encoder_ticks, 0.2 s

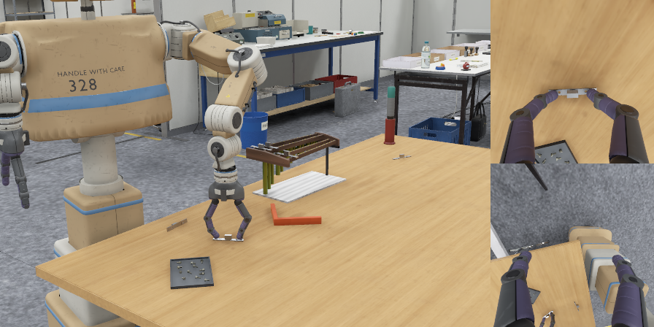R joints 124 45 -129 125 -67 16 -17, 303 -318 215, -10 0 -100, -100 -1 10, 126, tips 0 -74 146, 0 74 147. L joints 83 12 -121 76 -57 0 21, 404 176 18, 0 0 -100, 71 71 0, 45, tips 0 31 146, 0 -31 146. Torso joints 534. Base. Camera 1700 -652 640, -79 54 -27, 57 82 -3
3464,2562,575,3466,1285,2232,1855,126,0,-74,146,0,74,147,2990,2187,676,2912,1401,2045,2286,45,0,31,146,0,-31,146,534,0,0,2048

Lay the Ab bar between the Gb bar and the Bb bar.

3465,2562,575,3468,1285,2232,1856,126,0,-74,147,0,74,147,2992,2188,678,2917,1400,2043,2289,46,0,31,146,0,-31,147,534,0,0,2048
